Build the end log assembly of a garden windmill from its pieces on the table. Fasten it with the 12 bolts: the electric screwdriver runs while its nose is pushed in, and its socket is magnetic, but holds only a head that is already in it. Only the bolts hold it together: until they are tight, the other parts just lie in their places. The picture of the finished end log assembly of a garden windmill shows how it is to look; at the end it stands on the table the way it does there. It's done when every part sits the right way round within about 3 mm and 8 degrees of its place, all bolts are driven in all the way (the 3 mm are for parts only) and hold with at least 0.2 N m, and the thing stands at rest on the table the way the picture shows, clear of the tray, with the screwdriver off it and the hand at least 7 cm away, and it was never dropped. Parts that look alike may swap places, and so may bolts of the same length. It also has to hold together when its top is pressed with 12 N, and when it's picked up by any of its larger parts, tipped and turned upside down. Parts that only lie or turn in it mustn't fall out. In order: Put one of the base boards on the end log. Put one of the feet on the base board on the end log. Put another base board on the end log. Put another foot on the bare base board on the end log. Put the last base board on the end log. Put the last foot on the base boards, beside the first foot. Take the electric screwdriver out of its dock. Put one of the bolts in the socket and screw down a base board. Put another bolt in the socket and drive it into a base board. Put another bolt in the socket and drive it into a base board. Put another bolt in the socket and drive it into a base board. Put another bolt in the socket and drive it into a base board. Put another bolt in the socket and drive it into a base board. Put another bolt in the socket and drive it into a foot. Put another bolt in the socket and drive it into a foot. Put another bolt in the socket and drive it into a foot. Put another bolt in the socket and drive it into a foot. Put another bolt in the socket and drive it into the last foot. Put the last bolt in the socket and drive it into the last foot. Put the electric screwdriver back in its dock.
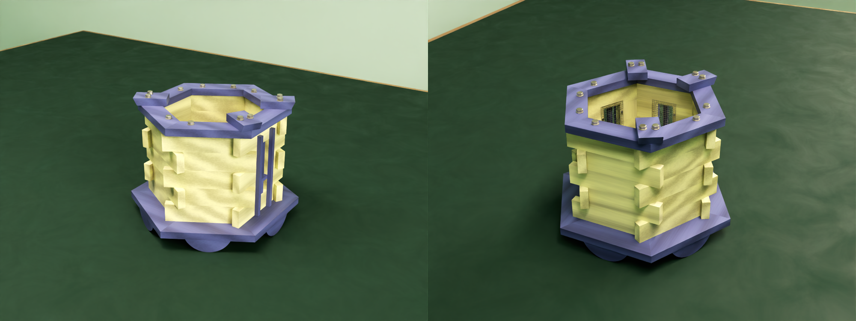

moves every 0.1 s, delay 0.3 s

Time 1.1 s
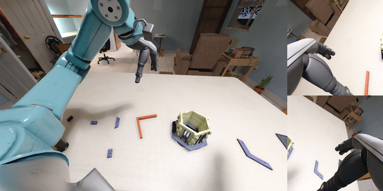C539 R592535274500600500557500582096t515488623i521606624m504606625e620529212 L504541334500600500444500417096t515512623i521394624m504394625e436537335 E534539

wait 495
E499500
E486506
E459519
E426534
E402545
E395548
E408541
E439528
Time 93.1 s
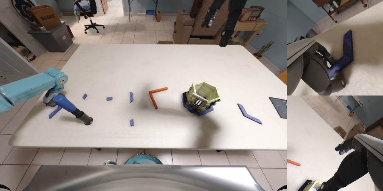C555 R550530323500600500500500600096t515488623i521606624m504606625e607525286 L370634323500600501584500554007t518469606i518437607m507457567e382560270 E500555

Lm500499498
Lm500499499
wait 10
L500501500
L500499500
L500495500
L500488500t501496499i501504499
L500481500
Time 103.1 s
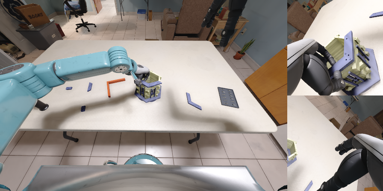C555 R552528325500600500500500600096t515488623i521606624m504606625e609523288 L501597340501600500438500422007t518468607i518438608m507455563e416551298 E500555

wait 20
Li501505497
hold
hold
hold
hold
hold
hold
hold
hold
L500502500
L500503500500501500500
L500505500
L499504500
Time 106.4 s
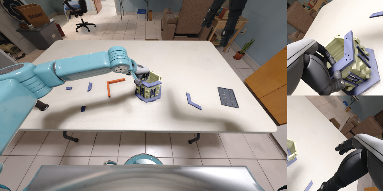C555 R552528325500600500500500600096t515488623i521606624m504606625e609523288 L501597340501600500438500422007t518469607i518438607m507455563e416551298 E500555

L499504500499501499500
hold
L500501500500500500500
hold
hold
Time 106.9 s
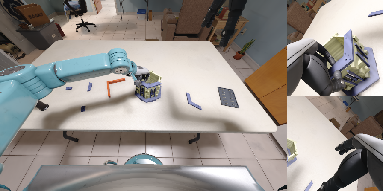C555 R552527325500600500500500600096t515488623i521606624m504606625e609523288 L501599340502600499436500423007t518469607i518438607m507455563e415552297 E500555

hold
hold
Li501504498
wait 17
Li500504499
hold
hold
hold
L500501500
hold
hold
hold
hold
hold
L500501498
L499501497
L499502498
hold
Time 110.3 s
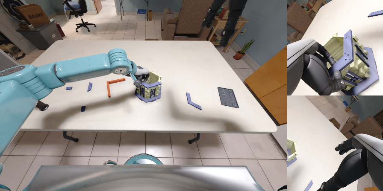C555 R552528325500600500500500600096t515488623i521606624m504606625e609523289 L501600340501600499436500423007t518469606i518438607m507455563e415552297 E500555

L500503500i501504498
hold
L500503500
L500503500
hold
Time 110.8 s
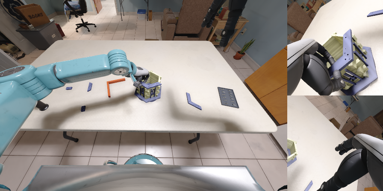C555 R552527325500600500500500600096t515488623i521606624m504606625e609523289 L501600339501600499436500423005t518467606i518439607m507455563e415553297 E500555

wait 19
Li500503500
hold
hold
hold
hold
hold
hold
hold
hold
hold
hold
L500500500
Li501504498e500496501
L500500501
hold
hold
L500500500
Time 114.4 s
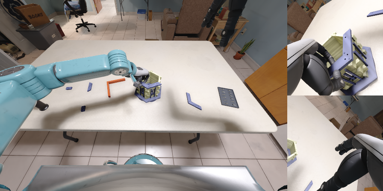C555 R552528325500600500500500600096t515488623i521606624m504606625e609523289 L501600339501600499436500423005t518467606i518439607m507455563e415552297 E500555

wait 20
Lt501497499
hold
hold
hold
hold
hold
L499499498499500501500
L498497497498500501500
L499496497497499501500
L499497498
L500498498499500501500
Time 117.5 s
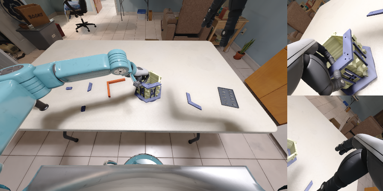C555 R552528325500600500500500600096t515488623i521606624m504606625e609523288 L500600338500600498436498423005t518467606i518439607m507455563e415551297 E500555

hold
L500500500
hold
hold
hold
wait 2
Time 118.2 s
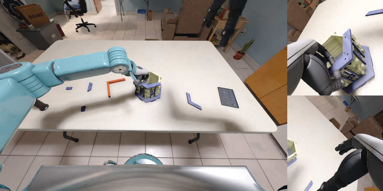C555 R552528325500600500500500600096t515488623i521606624m504606625e609523288 L500599337499600496437496423005t518467606i518439607m507455563e415551298 E500555

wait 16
L499500499
L499500499500501500500
L500501500
L501502500
hold
L500502500
L500502500
L500502500
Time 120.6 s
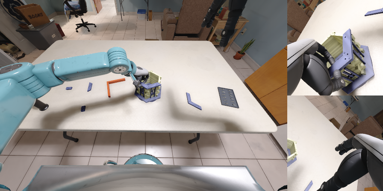C555 R552528325500600500500500600096t515488623i521606624m504606625e609523288 L500599337499600496436496423005t518467606i518439607m507455563e415551298 E500555

L500502500
hold
hold
hold
hold
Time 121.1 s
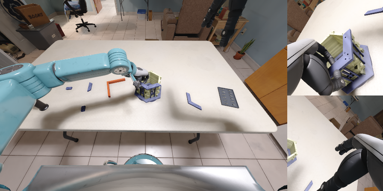C555 R552528325500600500500500600096t515488623i521606624m504606625e609523288 L500600337499600496436496423004t518466606i519440606m507455563e415551298 E500555

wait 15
Lt499496499
hold
hold
Lt500497499i500503500
hold
hold
Lt500498499i500501499
Lt500500499i500500499
Lt500501500i500499500
Lt500502501i500498500
Lt500503502i500497500
Lt500504500i500497500m500500501
Lt500505500i500496500m500501504
Li499496500m500500506
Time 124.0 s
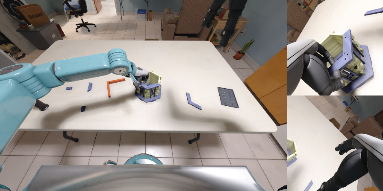C555 R552527325500600500500500600096t515488623i521606624m504606625e609523289 L500600337499600496436496423006t518468607i518438607m507455563e415551298 E500555

Li499497501m500500506
Lm500500506
Lt499503500i499497501m500501505
Lm500501504
Li500498500
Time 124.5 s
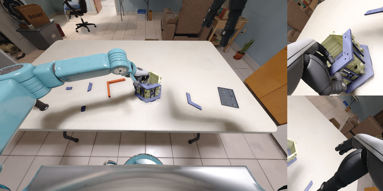C555 R552528325500600500500500600096t515488623i521606624m504606625e609523289 L500600337499600496436496423013t518473607i517434607m507456568e415551298 E500555

hold
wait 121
L500499500
L500496500
L500491500
L501485500
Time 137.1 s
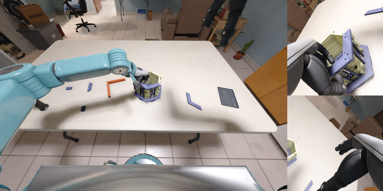C555 R552528325500600500500500600096t515488623i521606624m504606625e609523288 L500600337499600496436496423017t517476607i517431608m506457574e415551298 E500555

L501478500t500501500i500499500
L499471500
L494469498500501500500
L485471496500503500500
L475477493500505500500e475486490
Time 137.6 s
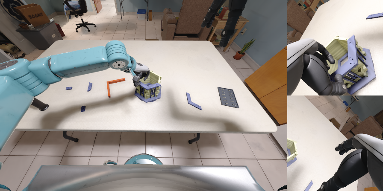C555 R552528325500600500500500600096t515488623i521606624m504606625e609523288 L500591337499600496436496423018t517476607i517430608m506457574e415547298 E500555

L464484490500507500500
L456492488500508500500
L452499487500509499500
L450502487500509499500
L449503487500510500500
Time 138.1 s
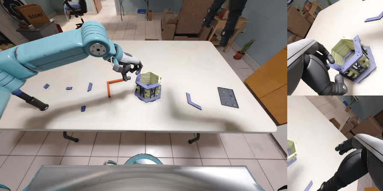C555 R552528325500600500500500600096t515488623i521606624m504606625e609523288 L487580334499600497430497429018t517477607i517430608m506457574e405542294 E500555

L450505488500510500500
L452511488500509500500
L453517488500509500500
L456525488500510500500e479500465
L458531488500510500500
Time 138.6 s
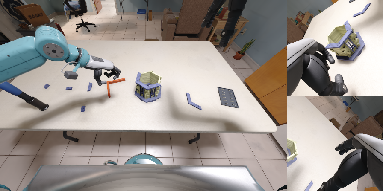C555 R552528325500600500500500600096t515488623i521606624m504606625e610523288 L461582327500600498419499442018t517477607i517430608m506457574e384543276 E500555

L460535489500509500500
L461536489500509500500
L461536489501510500500
L460536490501510500500
L461535490500510500500
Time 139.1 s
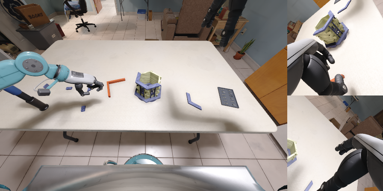C555 R552528325500600500500500600096t515488623i521606624m504606625e610523288 L438597320500600499410499456018t517477607i517430608m506457574e373543257 E500555

L463534491500509501500
L469532494501508501500
L476530495501506500500
L485525496500504500500
L492519498500503500500
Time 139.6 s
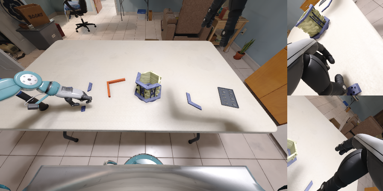C555 R552528325500600500500500600096t515488623i521606624m504606625e610523288 L418616315500600499404500472018t517477607i517430608m506457574e371545249 E500555

L496513499
L499508500
hold
hold
hold
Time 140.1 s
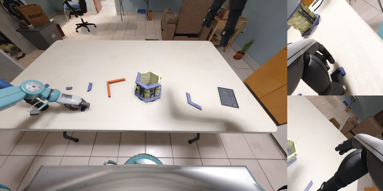C555 R552528325500600500500500600096t515488623i521606624m504606625e609523288 L412627314501600500402501478018t517477607i517430608m506457574e372549249 E500555

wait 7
L499501500
L499502500
L500504501
L500505501
L499505501
L499505500
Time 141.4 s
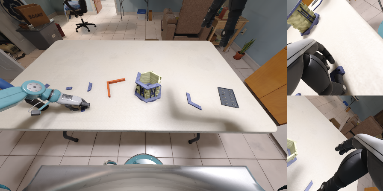C555 R552528325500600500500500600096t515488623i521606624m504606625e609523288 L412627314500600500402500478018t517477607i517430608m506457574e372549250 E500555

L499505500
L499505500500501501500
L500504501
hold
hold
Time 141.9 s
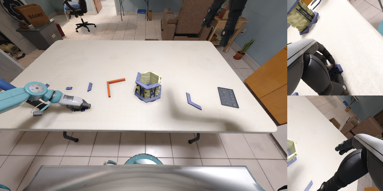C555 R552528325500600500500500600096t515488623i521606624m504606625e609523288 L412630314500600500402500478018t517477607i517430608m506457574e372551251 E500555

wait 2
Li499499500
hold
L500501500
hold
L500502500t500498500i500501500
Li500501500
Lt500497499i500502500m500500499
Li500502500m500500497
Lt500498499
Li500502500m500500497
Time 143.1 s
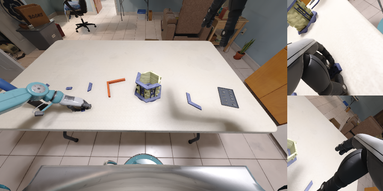C555 R552528325500600500500500600096t515488623i521606624m504606625e609523289 L412631315500600500402500479016t517475606i517431607m506457573e372551251 E500555

Lt500499500m500500497
Lt500499500i500502500m500500497
Lt500498500i500502500m500500497
Lm500499498
Li500502500m500499498
Lt500499500
hold
Lt501498500i500501500
Li500501500
hold
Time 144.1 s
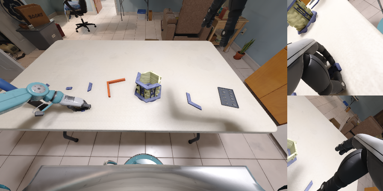C555 R552528325500600500500500600096t515488623i521606624m504606625e609523289 L412631314500600500402500479010t517471606i518435606m507456566e373551251 E500555

Li500502500
L500501500t500499500
hold
Lt500498499
Li500502500
hold
Lt500499500
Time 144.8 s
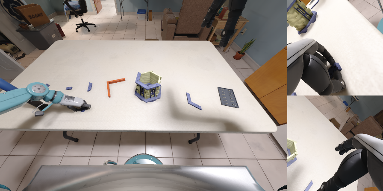C555 R552528325500600500500500600096t515488623i521606624m504606625e609523289 L412631314500600500402500479008t518469606i518436607m507456566e373551251 E500555

hold
Lt500498500
hold
Li500502500
hold
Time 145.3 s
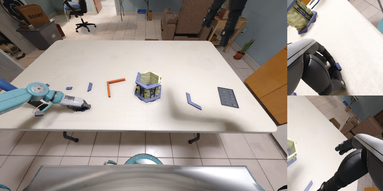C555 R552528325500600500500500600096t515488623i521606624m504606625e609523289 L412631314500600500402500479008t517469606i518436607m507456566e373551251 E500555

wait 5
Ri498500500m500487500
Ri496500500m500461491
Ri495500500m501443468
Ri496500500m502452453
Rm502475458
Rm501493477
hold
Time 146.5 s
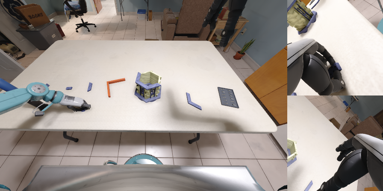C555 R552528325500600500500500600079t515488623i517605624m505558607e609523289 L412631314500600500402500479007t517469606i518436607m507456566e373551251 E500555

hold
hold
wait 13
L499500500
Rt500501500i500495501 L499496500
R498500504499501502500t500506501i500489501e501497498 L500489500
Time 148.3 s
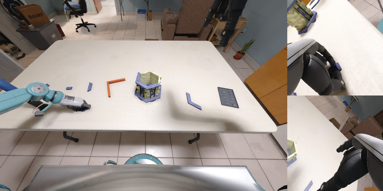C555 R552528325500600500500500600072t515488623i516605624m506543575e609523289 L412631314500600500402500479007t517469606i518436607m507456566e372551251 E500555

R497500510498502504500t500512501i500484498e502494497 L502482501499499499500
R494501520497503508500t500514500i500486494e502493497 L505475504496496497500i501503499
R491502531496505513500t500513496i500487487e500494499 L509469507492492495500
R486500540495506517500t500512489i501488485e495494503 L513462512488488493500t501498499
R483500545493507520500t501513484i501489489 L517459515484484491500
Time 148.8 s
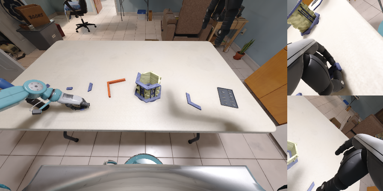C555 R547530328494600497503503600052t515499624i516588623m506543575e606522286 L409626315502600497403501477007t517469606i518437607m507456566e368551251 E500555

R478500547493508522500t501510486i501490494 L520457517481482489500t501497499i500502499e506496516
R473502544493509523500t501511491i500498498 L520456517480481488500
R467502537493509522500t500504497i500496500 L520456515480480488500
R461503532493509522500t500504499e471514519 L520457515480480488500
R456502528493509522500t500503500 L520455515480480488500
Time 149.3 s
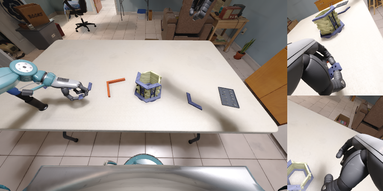C555 R539527351459590488511519598026t517517607i517572607m506543575e602520293 L422601321523593473415506448007t518469606i518437607m507456566e374546256 E500555

R454502524493509522500i500499500 L520454514480480488500e503492508
R454502520493509523500t499500499i500498499 L520455514480479488500
R455508517493508523500t500503499i501495498m500500498 L520458515480479487500
R460518511493508522500t500501500i500501500m500500499 L521460516480480487500
R466525502493509522500 L522460517480480488500
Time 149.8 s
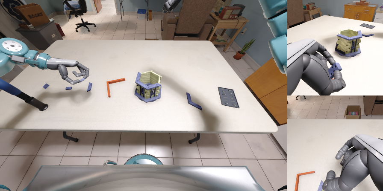C555 R515527365425565486515538591020t517522607i517570608m506543575e587526301 L434576328555571456440497420007t518468606i518437607m507456566e376543262 E500555

R473533490492509522500i499503501m500500501 L527466518480480488500
R478541482492509522500i500501500 L531475519480479488500
R481545479493508521500 L536486522480479488500e506496511
R482544477493507520500 L540494524480479488500
R481536480494506517500 L543499525480480487500
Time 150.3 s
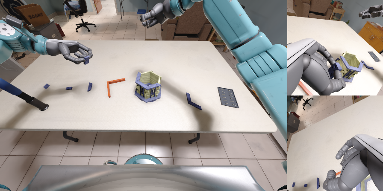C555 R498539366406533491511554583019t517523606i517571608m506543574e584542302 L447558337581543460466478408007t518468606i518437607m507456566e377542265 E500555

R478528485495505513500 L544503525480480487500
R477517491497503508500 L541504523481481489500
R479509495499501504500 L537504520484483491500e514489519
R485503497 L528502515488486493500t500498500
R490501499 L518501510492491495500
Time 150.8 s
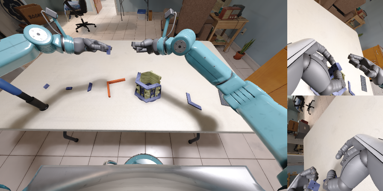C555 R486557356400501501502565576019t517523606i517571607m506543574e586568294 L471555352599509486493446416007t518468606i518437607m507456566e384541276 E500555

R495499500 L509500505495495497500
R498499500 Li500503499
R500500500
Lt500497499
hold
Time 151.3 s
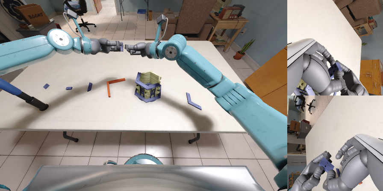C555 R481558355400500501501565576019t517523606i517571607m506543574e583569295 L480555357600500499499435424007t518469607i518437607m507456566e388537281 E500555

hold
R500500500
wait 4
R498500500499500501500
R496500499
R494500499498499501500
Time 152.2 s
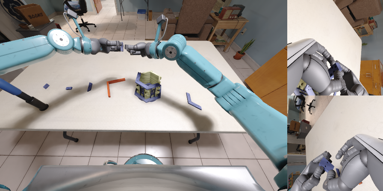C555 R481558355400500501501565576019t517523606i517571607m506543574e583569295 L480555357600500500500436424007t518469607i518437607m507456566e388537281 E500555

R492500499
R490500500498499500500e494496503
R490500499
R493500499
R495501500
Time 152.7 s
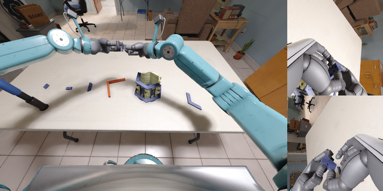C555 R478558355400499500499567574019t517523606i517571607m506543574e580568295 L480555357600500500500436424007t518469607i518437607m507456566e388537281 E500555

R497500500
R498500500
hold
hold
hold
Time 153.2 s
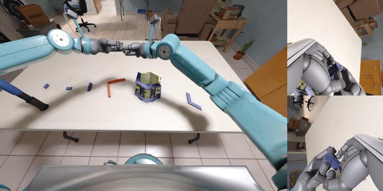C555 R475558355400499500499568574019t517523606i517571607m506543574e578568296 L480555357600500500500436424007t518469607i518437607m507456566e388537281 E500555

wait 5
Rt501505500i501495500
hold
Rt501503500i500498500
Rt500501499i500499499m500500499
Rt500501499i500499499m500500497
hold
Rt500502500i500498500m500500497
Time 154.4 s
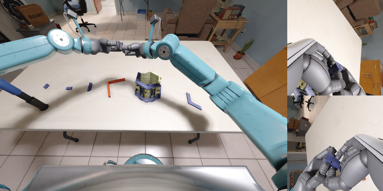C555 R475558355400499500499568574013t517527606i518567607m506543574e578568296 L480555357600500500500436424007t518469607i518437607m507456566e388537281 E500555

Rt500502500i500498500m500500497
Rm500500497
Rt500502500i500498500m500500497
Rm500500497
Rt500502500i500498500m500501498
hold
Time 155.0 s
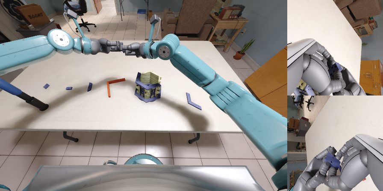C555 R475558355400499500499568574009t517530606i518564607m506543568e578568296 L480555357600500500500436424007t518469607i518437607m507456566e388537281 E500555

Ri500498500
Rt500502499
hold
Ri501497499
Rt501502499
hold
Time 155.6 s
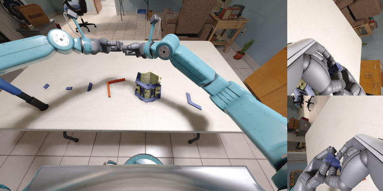C555 R475558355400499500499568574008t517531606i518563607m506544566e578568296 L480555357600500500500436424007t518469607i518437607m507456566e388537281 E500555

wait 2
Lt500498499
Rt500502500 Lt500499500i500501500
Lt500501500i500499500
Lt500501500
Lt500502500i500498500
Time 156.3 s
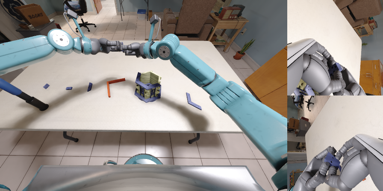C555 R475558355400499500499568574007t518531606i518563607m506544566e578568296 L480555357600500500500436423007t518469607i518437607m507456566e388537281 E500555

Lt500503501i500497500
Lt500504501
Lt500503500m500500502
Lm500501505
Lt499500499m500500506
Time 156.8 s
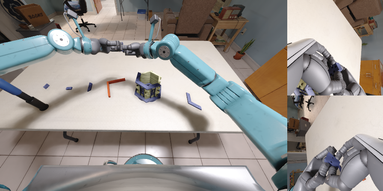C555 R475558355400499500499568574007t518531606i518563607m506544566e578568296 L480555357600500500500436424011t518471607i518434608m507456566e388537281 E500555

Lt499501499i499498500m500500505
Lt499503499i499496500m500500503
Lm500500502
Lt500502500
hold
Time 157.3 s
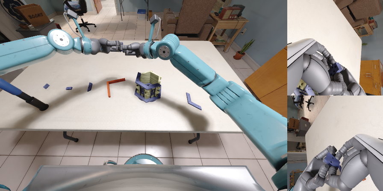C555 R475558355400499500499568574007t518531606i518563607m506544566e578568296 L480555357600500500500436424015t517474606i517432608m507456572e388537281 E500555

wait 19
R502499500 L498500500
R505498500 L495499501
R509498499501499498500 L489498501
R512500498503497495500 L484497500
R513503498506494490500 L478496499501501502500
